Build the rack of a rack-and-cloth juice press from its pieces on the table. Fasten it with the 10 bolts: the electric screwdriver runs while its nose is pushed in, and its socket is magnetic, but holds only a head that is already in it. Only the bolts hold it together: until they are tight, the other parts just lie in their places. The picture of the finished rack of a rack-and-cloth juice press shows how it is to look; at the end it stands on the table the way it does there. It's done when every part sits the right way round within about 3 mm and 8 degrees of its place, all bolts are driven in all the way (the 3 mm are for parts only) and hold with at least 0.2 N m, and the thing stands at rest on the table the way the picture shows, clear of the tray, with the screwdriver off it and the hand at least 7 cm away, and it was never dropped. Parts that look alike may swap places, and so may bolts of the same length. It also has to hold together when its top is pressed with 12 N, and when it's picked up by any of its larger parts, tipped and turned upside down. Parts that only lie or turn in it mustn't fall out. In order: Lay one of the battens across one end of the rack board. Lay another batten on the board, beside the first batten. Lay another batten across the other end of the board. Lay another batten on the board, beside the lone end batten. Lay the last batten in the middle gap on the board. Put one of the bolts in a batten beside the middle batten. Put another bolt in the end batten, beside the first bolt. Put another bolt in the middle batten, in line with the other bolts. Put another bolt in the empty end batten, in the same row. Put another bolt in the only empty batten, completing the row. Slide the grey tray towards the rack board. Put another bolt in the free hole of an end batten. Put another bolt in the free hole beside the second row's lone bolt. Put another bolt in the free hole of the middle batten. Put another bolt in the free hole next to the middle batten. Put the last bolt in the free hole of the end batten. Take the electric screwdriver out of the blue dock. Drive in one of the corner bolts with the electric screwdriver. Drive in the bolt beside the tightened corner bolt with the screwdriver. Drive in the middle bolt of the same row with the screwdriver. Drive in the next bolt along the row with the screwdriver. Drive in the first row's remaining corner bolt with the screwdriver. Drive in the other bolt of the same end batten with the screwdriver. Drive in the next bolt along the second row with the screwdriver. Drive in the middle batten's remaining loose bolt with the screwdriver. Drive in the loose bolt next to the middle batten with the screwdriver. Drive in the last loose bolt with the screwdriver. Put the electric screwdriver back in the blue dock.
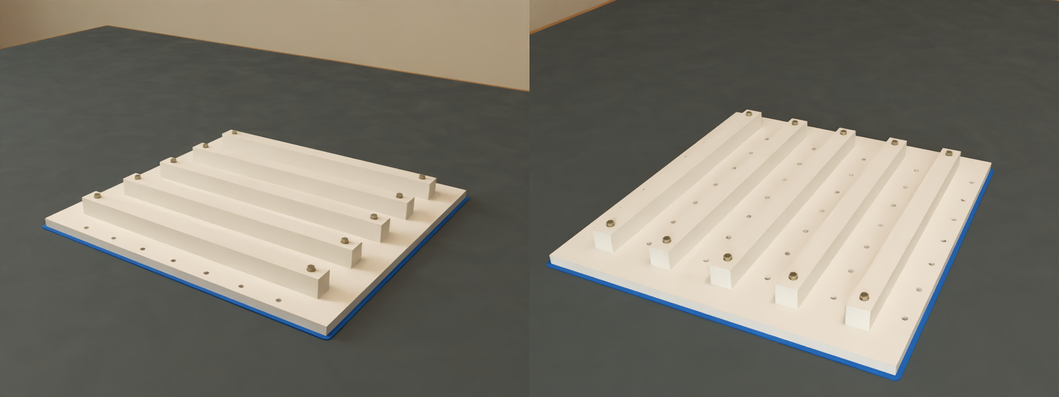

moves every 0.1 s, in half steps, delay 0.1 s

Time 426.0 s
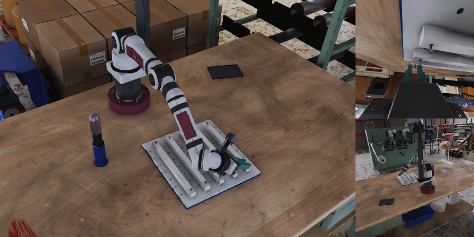C540 R565732465566558548441501580013

hold
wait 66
R500494500
R498484501
R492468502500500500510
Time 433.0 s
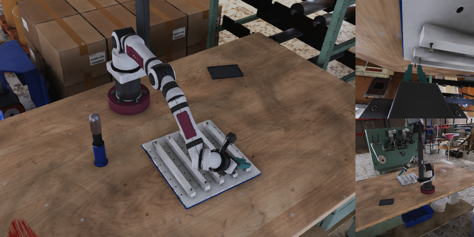C540 R565731465566558548441501580013

R480452501497500499500
R462446501493498499524
R445448503486492498500
R435452504478486498514
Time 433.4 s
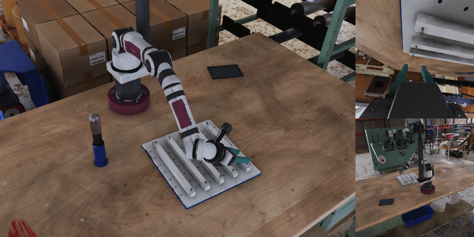C540 R560722465566560545441505580038

R429456505473482496500
R429460505469478496509
R427464506467476497500
R427466506467476497500
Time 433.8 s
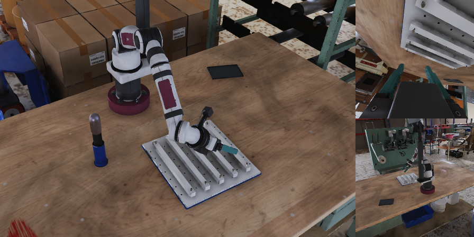C540 R546713466563566540432523570060

R429470505469476496500
R430472505467476497500
R433470505467476497500
R433470505468476499500
